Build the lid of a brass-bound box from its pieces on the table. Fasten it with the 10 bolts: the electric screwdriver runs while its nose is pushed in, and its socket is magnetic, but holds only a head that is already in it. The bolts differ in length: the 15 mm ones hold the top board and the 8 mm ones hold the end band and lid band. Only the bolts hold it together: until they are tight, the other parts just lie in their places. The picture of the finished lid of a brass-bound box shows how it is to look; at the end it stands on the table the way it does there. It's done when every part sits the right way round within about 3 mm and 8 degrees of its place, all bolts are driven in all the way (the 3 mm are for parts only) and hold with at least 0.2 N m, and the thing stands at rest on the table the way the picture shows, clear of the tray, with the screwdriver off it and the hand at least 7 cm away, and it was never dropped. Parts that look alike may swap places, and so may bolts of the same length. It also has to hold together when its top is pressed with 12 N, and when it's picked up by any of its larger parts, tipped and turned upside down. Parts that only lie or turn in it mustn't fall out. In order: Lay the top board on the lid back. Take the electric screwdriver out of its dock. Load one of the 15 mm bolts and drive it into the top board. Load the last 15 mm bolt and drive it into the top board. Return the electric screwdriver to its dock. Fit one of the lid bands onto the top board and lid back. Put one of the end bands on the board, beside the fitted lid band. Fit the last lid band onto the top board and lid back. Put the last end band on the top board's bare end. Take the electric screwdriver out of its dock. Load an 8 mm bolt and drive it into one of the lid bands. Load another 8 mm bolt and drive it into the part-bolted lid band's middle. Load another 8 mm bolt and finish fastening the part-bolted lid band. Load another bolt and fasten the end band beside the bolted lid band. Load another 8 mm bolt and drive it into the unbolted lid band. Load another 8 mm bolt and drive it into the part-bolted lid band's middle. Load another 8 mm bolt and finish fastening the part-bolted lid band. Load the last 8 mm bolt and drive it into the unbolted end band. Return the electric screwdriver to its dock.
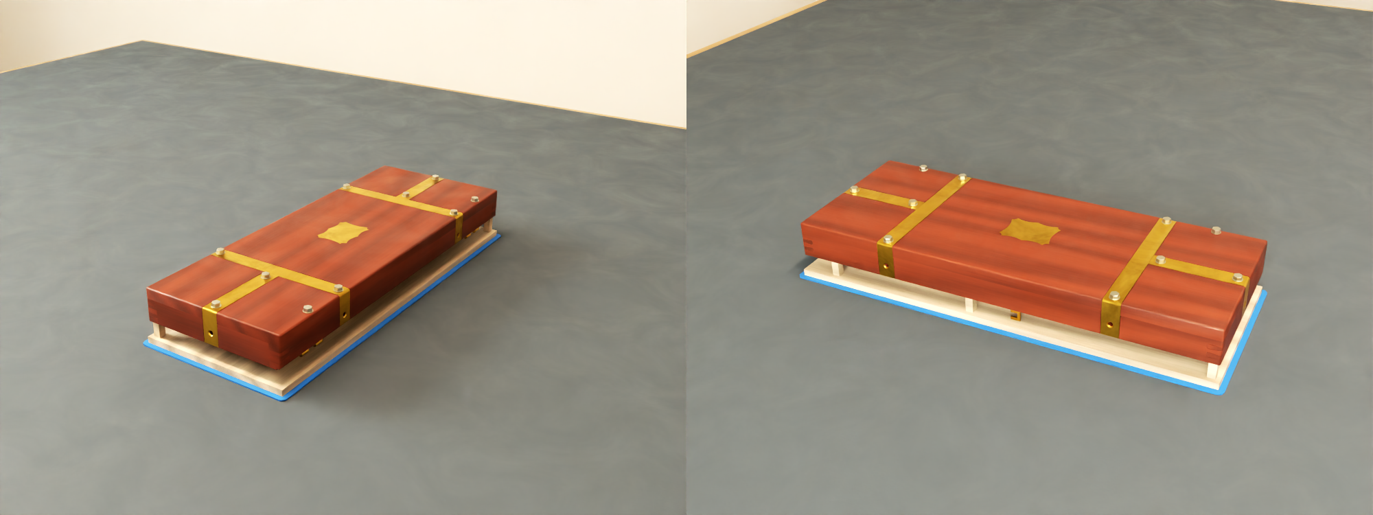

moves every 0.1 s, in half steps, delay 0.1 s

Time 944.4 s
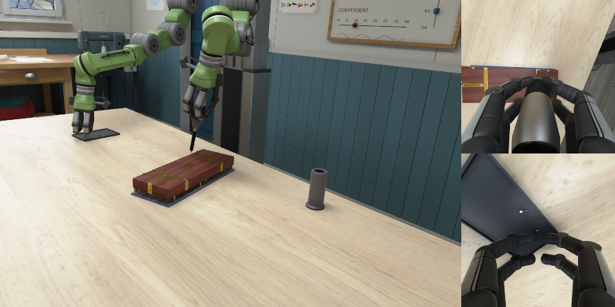C519 R370597584491599491515492401008t518488631i518512631m482512631r482488631e415520656 L483558513481596521550491586012t519513645i518486645m482488644r482512644e504505577

Li508526487m508523488r508476487
L500496503i508526487m508523488r508476487
Li508526487m508523488r508476487
Li508526487m508523488r508476487
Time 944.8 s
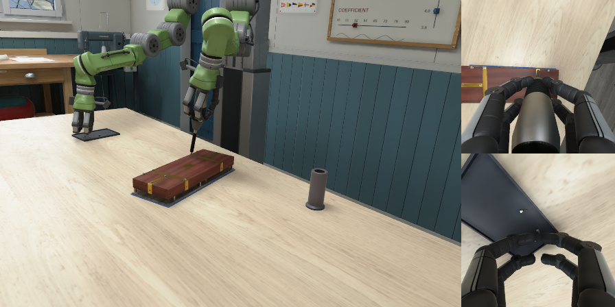C519 R370597584491599491515492401008t518488631i518512631m482512631r482488631e415520656 L483559513481596521550491586012t519513645i518486645m482488644r482512644e504506577

Li508526487m508523488r508476487
Li508526487m508523488r508476487
Li508526487m508523488r508476487
Li508526487m508523488r508476487
Li508526487m508523488r508476487
Li508526487m508523488r508476487
Li508526487m508523488r508476487
Li508526487m508523488r508476487
Li508526487m508523488r508476487
Li508526487m508523488r508476487
Li508526487m508523488r508476487
Li508526487m508523488r508476487
Li508526487m508523488r508476487
Li508526487m508523488r508476487
Li508526487m508523488r508476487
Li508526487m508523488r508476487
Li508526487m508523488r508476487
Li508526487m508523488r508476487
Li508526487m508523488r508476487
Li508526487m508523488r508476487
Li508526487m508523488r508476487
Li508526487m508523488r508476487
Li508526487m508523488r508476487
Li508526487m508523488r508476487
Li508526487m508523488r508476487
Li508526487m508523488r508476487
Li508526487m508523488r508476487
Li508526487m508523488r508476487
Li508526487m508523488r508476487
Li508526487m508523488r508476487
L500496506i508526487m508523488r508476487
L498498506i508526487m508523488r508476487
Li508526487m508523488r508476487
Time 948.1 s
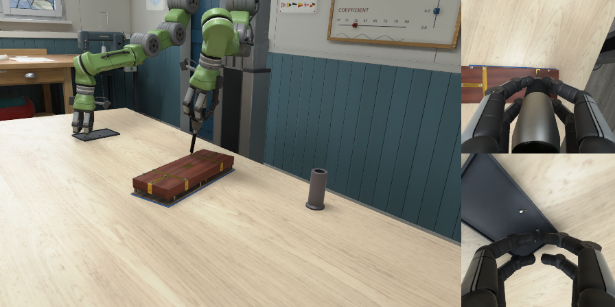C519 R370597584491599491515492401008t518488631i518512631m482512631r482488631e415520656 L483559514481596521550491586012t519513645i518486645m482488644r482512644e504506577

L499498504i508526487m508523488r508476487
L500500503i508526487m508523488r508476487
L500500503i508526487m508523488r508476487
L502498501i508526487m508523488r508476487
